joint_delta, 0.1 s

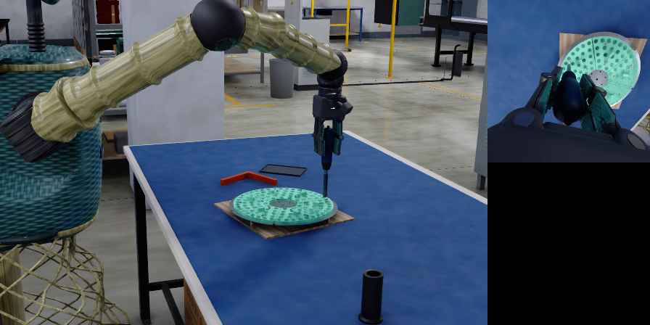R joints 124 21 51 85 -54 -72 -52, 829 -69 193, -1 1 -100, -99 -15 1, 34. Torso joints 513. Base. Camera 370 -1765 646, 12 95 -27, 99 -13 0

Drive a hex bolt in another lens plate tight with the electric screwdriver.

R495486497480507478492490 B500500500
